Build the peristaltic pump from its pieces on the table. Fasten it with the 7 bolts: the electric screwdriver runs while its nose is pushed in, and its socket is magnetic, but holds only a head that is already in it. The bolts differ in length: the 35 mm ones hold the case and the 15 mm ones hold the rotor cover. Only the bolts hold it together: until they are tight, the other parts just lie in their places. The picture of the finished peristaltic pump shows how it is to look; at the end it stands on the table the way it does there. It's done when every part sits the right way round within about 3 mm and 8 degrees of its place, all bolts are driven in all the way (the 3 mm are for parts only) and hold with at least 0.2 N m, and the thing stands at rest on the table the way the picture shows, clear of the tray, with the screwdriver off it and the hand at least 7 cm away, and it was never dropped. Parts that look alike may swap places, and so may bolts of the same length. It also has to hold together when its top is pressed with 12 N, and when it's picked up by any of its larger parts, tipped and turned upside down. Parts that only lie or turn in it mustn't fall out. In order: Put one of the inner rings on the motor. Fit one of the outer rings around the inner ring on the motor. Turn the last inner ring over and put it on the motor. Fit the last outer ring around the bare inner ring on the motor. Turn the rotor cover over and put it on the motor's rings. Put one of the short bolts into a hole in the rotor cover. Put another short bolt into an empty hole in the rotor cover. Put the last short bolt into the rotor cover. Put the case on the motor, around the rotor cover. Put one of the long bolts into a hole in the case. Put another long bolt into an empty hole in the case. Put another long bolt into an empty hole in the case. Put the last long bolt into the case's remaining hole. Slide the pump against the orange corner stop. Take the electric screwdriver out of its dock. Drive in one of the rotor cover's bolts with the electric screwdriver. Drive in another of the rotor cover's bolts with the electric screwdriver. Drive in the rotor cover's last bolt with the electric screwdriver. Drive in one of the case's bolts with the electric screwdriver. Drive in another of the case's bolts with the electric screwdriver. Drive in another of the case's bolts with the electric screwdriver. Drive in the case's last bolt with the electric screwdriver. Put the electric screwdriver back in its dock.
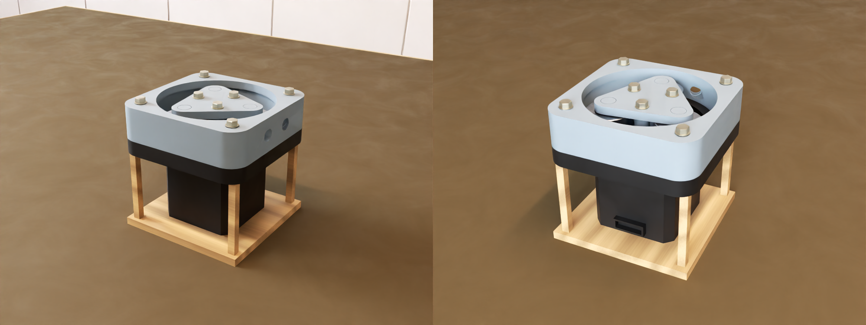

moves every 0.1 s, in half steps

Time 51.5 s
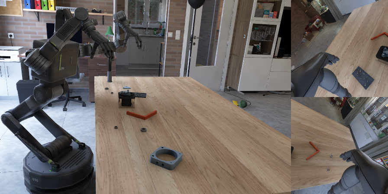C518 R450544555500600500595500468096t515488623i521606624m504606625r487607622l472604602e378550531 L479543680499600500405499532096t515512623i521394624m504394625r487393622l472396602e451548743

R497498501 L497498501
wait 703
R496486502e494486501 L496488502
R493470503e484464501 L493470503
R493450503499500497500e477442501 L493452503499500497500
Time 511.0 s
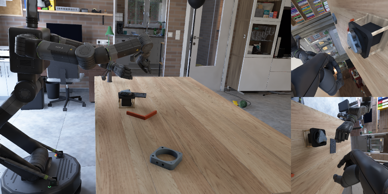C518 R509568597551581529439510579011t515529625i515566625m506543574r490540566l478539560e432543542 L487588634592533520479499598000t518461606i519447608m507456567r490458560l479459554e395553711

L514480582493470527500
L507488581492472529500
L501496579494474530500
L494502571493476531500
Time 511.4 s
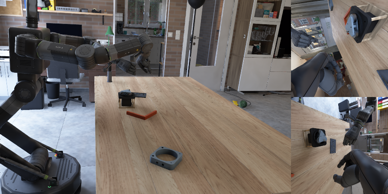C518 R509568597551581529439510579011t515529625i515566625m506543574r490540566l478539560e432543542 L490585651578551537459496591000t518461606i519447608m507456567r490458560l479459554e394542715

L489510565490478532500
L482516561489480534500
L477524557486484534500e489470512
L472528551485486536500
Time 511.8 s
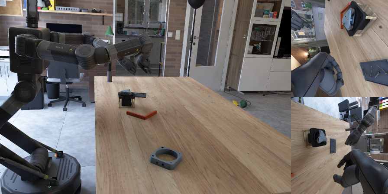C518 R509568597551581529439510579011t515529625i515566625m506543574r490540566l478539560e432543542 L486590667555572543447490584000t518460606i519447608m507456567r490458560l479459554e392536718

L469530544483488535500
L464536538481492535500
L463538533479494534500
L461540529477496533500
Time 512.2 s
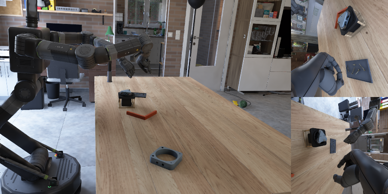C518 R509568597551581529439510579011t515529625i515566625m506543574r490540566l478539560e432543542 L479598675532588535445487582000t518460606i519447608m507456567r490458560l479459554e389535722

L456542521476500532500
L455546513472504529500
L457548509472504527500
L459550506472504522500
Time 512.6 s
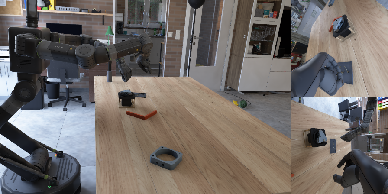C518 R509567597551581529439510579011t515529625i515566625m506543574r490540566l478539560e432543542 L469608678512598518448491585000t518460606i519447608m507456567r490458560l479459554e385543725

L463550504475506519500
L470550501477506516500
L478548500483504510500
L487546498488504506500
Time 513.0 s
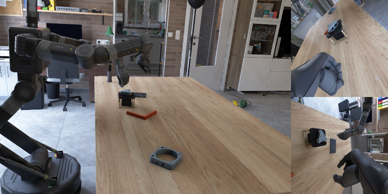C518 R509567597551581529439510579011t515529625i515566625m506543574r490540566l478539560e432543542 L463618678502600503452498588000t518460606i519447608m507456567r490458560l479459554e383552725

L492540497495502504500e504522491
L494530498
L497520501
L499512502
